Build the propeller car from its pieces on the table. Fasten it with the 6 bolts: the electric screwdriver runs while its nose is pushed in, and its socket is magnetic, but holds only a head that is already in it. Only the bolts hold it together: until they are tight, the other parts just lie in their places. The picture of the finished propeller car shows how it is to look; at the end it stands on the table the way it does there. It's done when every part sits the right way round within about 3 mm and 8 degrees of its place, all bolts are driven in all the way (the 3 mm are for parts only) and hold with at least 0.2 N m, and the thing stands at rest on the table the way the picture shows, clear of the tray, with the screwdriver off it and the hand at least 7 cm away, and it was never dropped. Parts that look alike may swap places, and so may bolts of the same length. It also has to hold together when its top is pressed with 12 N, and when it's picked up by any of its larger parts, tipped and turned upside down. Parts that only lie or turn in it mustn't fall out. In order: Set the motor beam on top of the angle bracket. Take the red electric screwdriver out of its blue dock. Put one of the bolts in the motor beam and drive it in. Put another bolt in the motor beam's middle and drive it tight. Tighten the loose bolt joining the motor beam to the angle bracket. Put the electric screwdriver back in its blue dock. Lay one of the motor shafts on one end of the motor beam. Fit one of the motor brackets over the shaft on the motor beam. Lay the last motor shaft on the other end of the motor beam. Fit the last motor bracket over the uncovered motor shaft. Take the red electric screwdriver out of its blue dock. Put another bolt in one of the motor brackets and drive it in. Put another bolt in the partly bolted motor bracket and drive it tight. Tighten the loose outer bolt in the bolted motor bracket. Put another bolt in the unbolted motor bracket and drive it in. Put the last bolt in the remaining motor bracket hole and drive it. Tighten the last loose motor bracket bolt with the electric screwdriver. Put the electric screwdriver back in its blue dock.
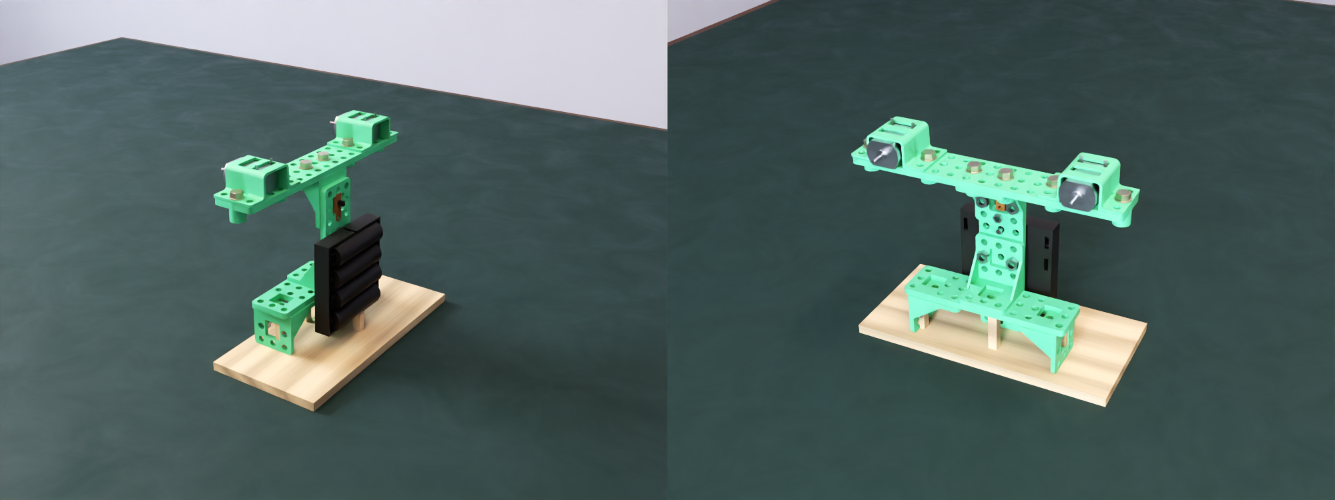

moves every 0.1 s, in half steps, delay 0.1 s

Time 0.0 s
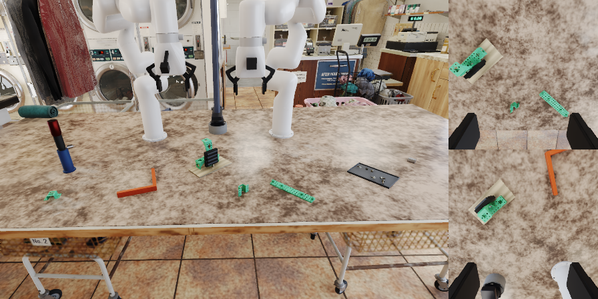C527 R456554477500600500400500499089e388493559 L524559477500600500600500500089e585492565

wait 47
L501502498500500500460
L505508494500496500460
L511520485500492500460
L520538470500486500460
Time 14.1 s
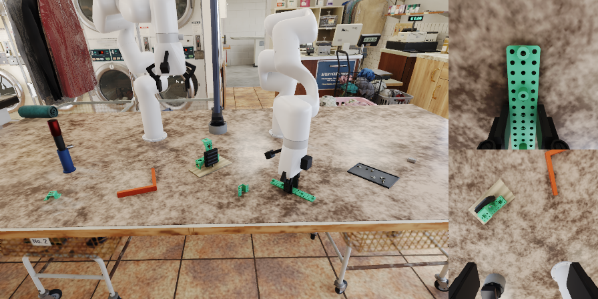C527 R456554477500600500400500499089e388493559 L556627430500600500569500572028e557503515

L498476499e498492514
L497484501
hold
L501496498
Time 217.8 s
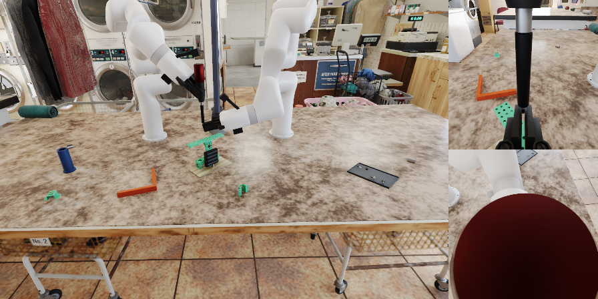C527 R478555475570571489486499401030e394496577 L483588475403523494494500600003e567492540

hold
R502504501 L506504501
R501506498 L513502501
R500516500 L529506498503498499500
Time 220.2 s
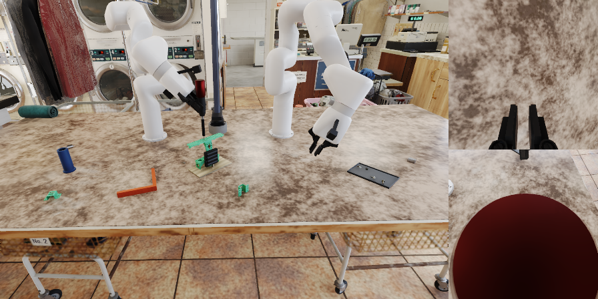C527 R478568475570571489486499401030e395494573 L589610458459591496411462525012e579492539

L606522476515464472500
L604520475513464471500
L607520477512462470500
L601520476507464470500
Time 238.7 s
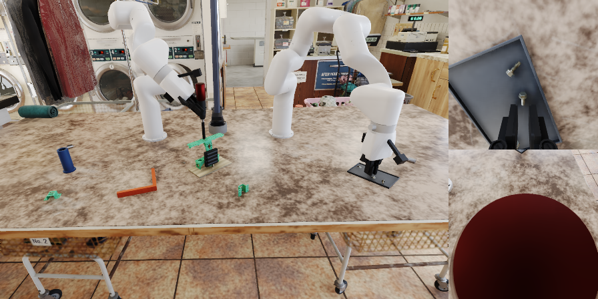C527 R478571475570571490486499401030e399494573 L633625449500600500405500469012e596501525

L500508500
L502510501
L502512501
L502510501
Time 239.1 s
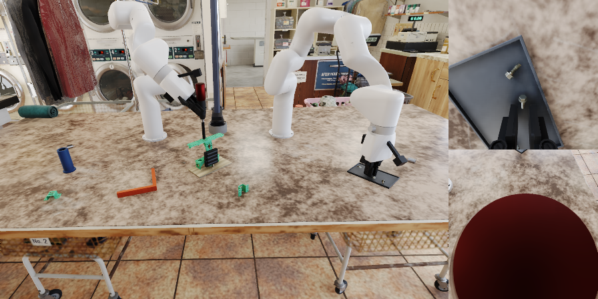C527 R478571475570571490486499401030e399494573 L633627449500600500405500469012e597502524

L500506500
L500504500
hold
L500502500500500500494
L500502500500500500494
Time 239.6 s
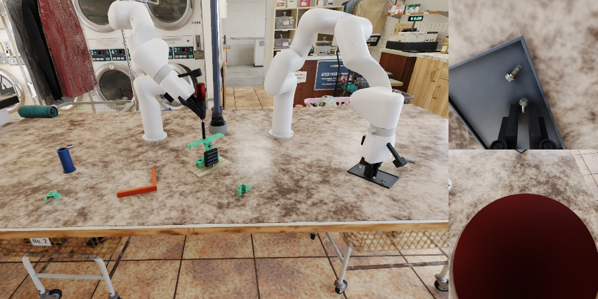C527 R478571475570571490486499401030e399494573 L633628449500600500405500469012e598502523

L500502500500500500494
L500502500500500500494
L500496500
hold
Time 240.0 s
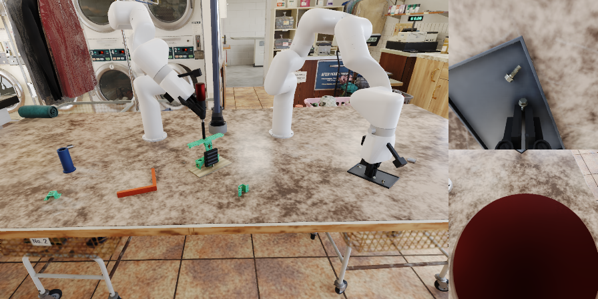C527 R478571475570571490486499401030e399494573 L633628449500600500405500469003e597502523

L500502500
L500502500
L500494500
L501484498
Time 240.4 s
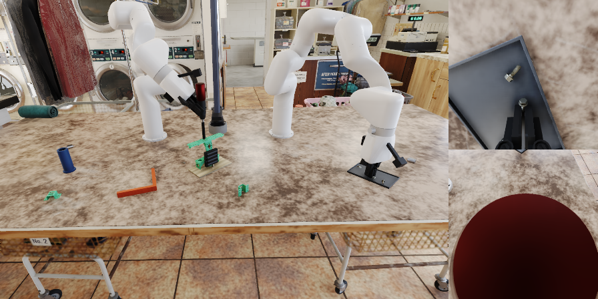C527 R478571475570571490486499401030e399494573 L633627449500600500405500469003e597502524

L500476500
L501476498
L500484500
L500492500
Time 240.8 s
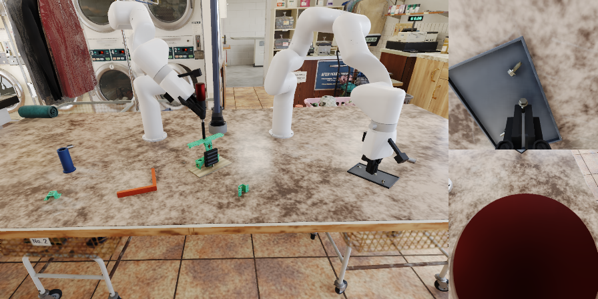C527 R478571475570571490486499401030e399494573 L633623449500600500405500469003e596501525

hold
hold
hold
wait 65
L490490502501504503500
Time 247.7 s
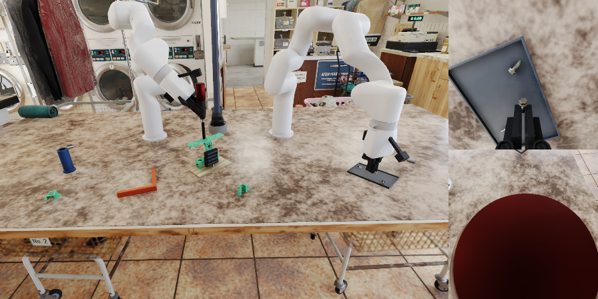C527 R478571475570571490486499401030e399494573 L633623449500600500405500469003e595500526

L476480504499508506500
L448472507498520514500
L417478517498532523500
L399478520496540529500
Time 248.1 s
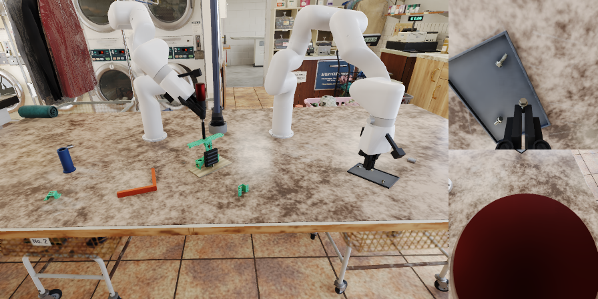C527 R478571475570571490486499401030e399494573 L626618451493600499402493479003e592497530

L393480522497542531500
L393482522496542533500
L395482518494540532500
L394482520489538533500
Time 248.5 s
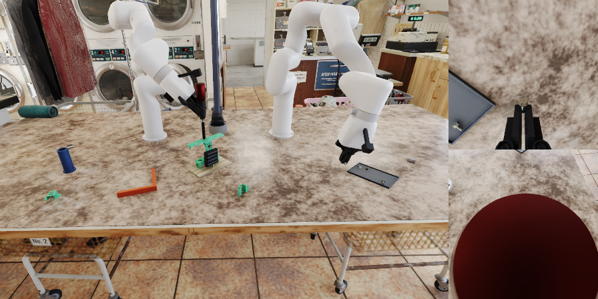C527 R478571475570571490486499401030e399494573 L604614455472596501404472510003e586495534

L394482520487538534500
L394482520485538533500
L394480520482538534500
L392480519482536534500
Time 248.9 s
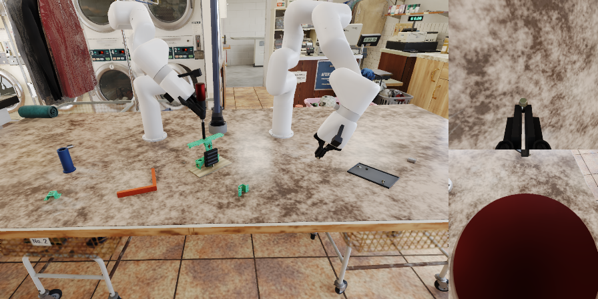C527 R478571475570571490486499401030e399494573 L584611458454589503417456535003e582493537

L392482519481534533500
L390482520478534534500
R499504502 L391480523475532535500
R499506502 L395480522473528534500
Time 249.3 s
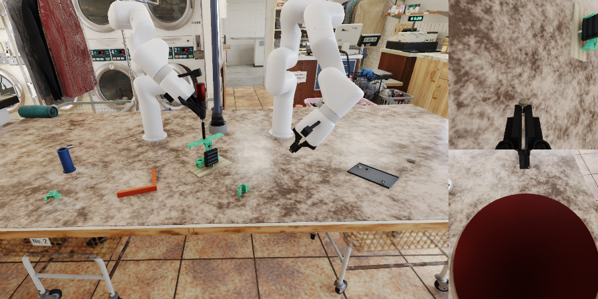C527 R478571475570571490486499401030e399494573 L561607462436577505441447561003e578492538

R499508502 L396480521473528534500
L396480521472526533500
L397480519469524534500
R501506503 L399480520469522534500
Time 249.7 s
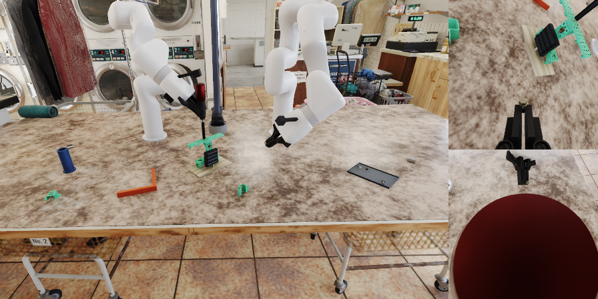C527 R478572475570570489486499401030e398494573 L539603467421560507469450581003e575492539

L399480520469520534500
L394478520466518535500
L397478514464516534500e519508473
R501508503 L394480515464514534500
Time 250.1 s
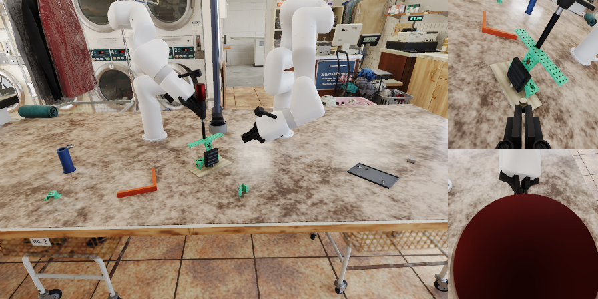C527 R478572475570571489486499401030e398494573 L514598471408539508495469595003e577493534

L402482512465510533500
L409486516469510530500
L427494515474508523500
L444504512484506517500
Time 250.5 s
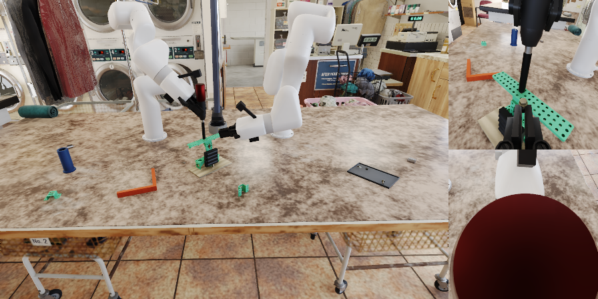C527 R478572475570571489486498401030e398494573 L496595474403521509507491599003e581496526

L464510508491502509500e519522463
L481512502
R502506501 L491508500
L498508499
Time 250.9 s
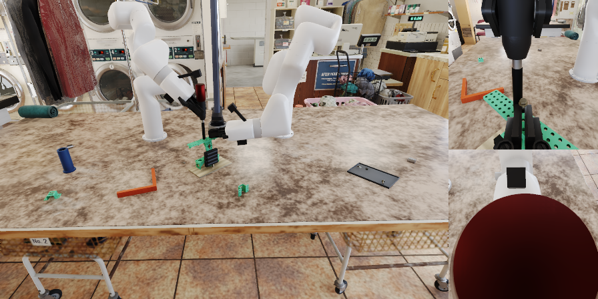C527 R478572475570571489486498401030e398494573 L487596476401514510511500599003e585501518

R499508502 L500510500
L502512501
L502510501
L503510499
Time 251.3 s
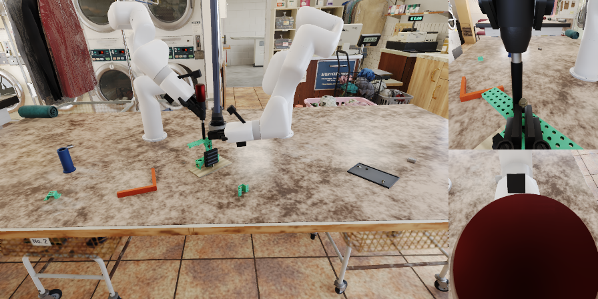C527 R478572475570570489486498401030e398494573 L487598476401513510510500599003e586503516

L504512500
hold
hold
hold
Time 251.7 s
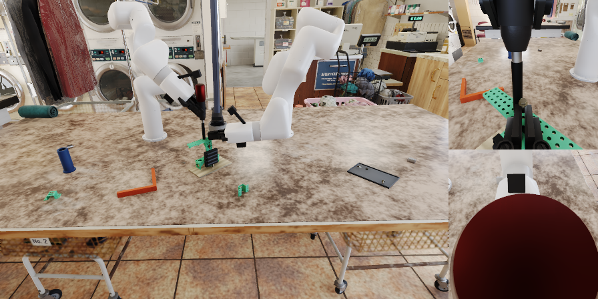C527 R478572475570570489486498401030e398494573 L487598475401512511511500599003e587503515

L504512502500500496500
hold
hold
hold
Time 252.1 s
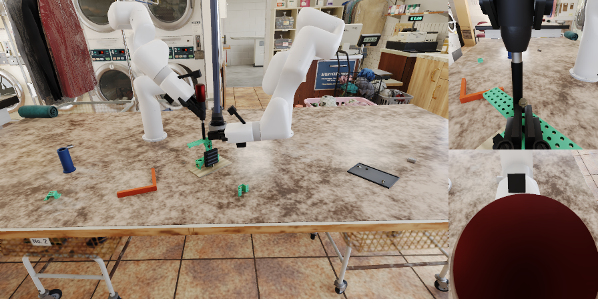C527 R478572475570570489486498401030e398494573 L487598475401512511511500599003e587503515

hold
hold
hold
hold
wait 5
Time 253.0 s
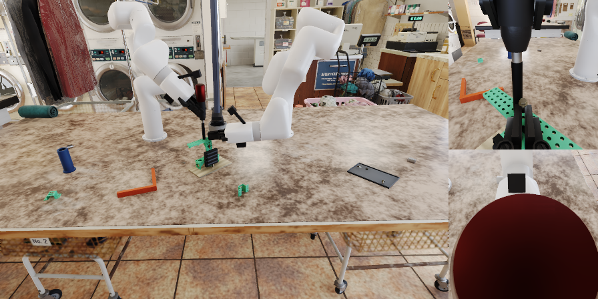C527 R478572475570570489486498401030e398494573 L487598475401512511511500599003e587503515

hold
hold
hold
hold
hold
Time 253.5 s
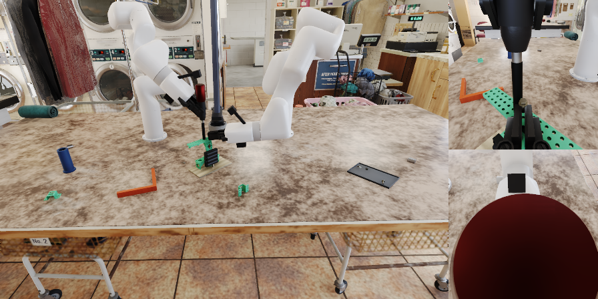C527 R478572475570570489486498401030e398494573 L487598475401512511511500599003e587503515

hold
hold
hold
hold
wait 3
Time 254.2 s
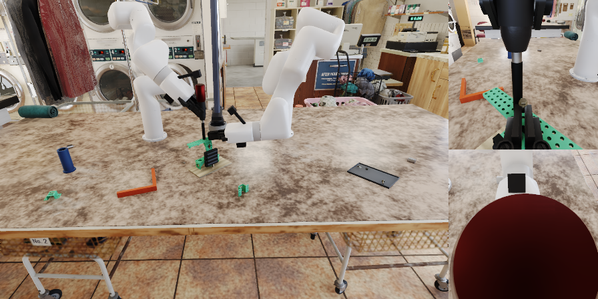C527 R478572475570570489486498401030e398494573 L487598475401512511511500599003e587503515

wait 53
R502504501
R503500499
R503498499 L505510502
R503494499
